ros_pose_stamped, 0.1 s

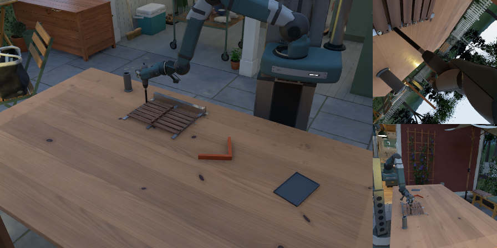R 88 -685 166, -53 -84 -14, 85 -51 -12, 0, tips 35 63 103, 20 37 68, 5 35 70. Base. Camera 1469 41 880, -79 -28 -55, -32 95 -1
pose: {position: {x: 0.0880, y: -0.6855, z: 0.1656}, orientation: {x: 0.636, y: 0.404, z: -0.594, w: 0.282}}
gripper: {position: 0.0000}
thumb: {thumb_x: 0.0347, thumb_y: 0.0631, thumb_z: 0.1032}
index: {index_x: 0.0197, index_y: 0.0371, index_z: 0.0682}
middle: {middle_x: 0.0052, middle_y: 0.0352, middle_z: 0.0698}
base: {forward: 0.0000, left: 0.0000, turn_left: 0.000}

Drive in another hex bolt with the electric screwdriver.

pose: {position: {x: 0.0851, y: -0.6911, z: 0.1654}, orientation: {x: 0.636, y: 0.404, z: -0.594, w: 0.281}}
thumb: {thumb_x: 0.0346, thumb_y: 0.0649, thumb_z: 0.1025}
index: {index_x: 0.0199, index_y: 0.0459, index_z: 0.0590}
middle: {middle_x: 0.0056, middle_y: 0.0434, middle_z: 0.0552}
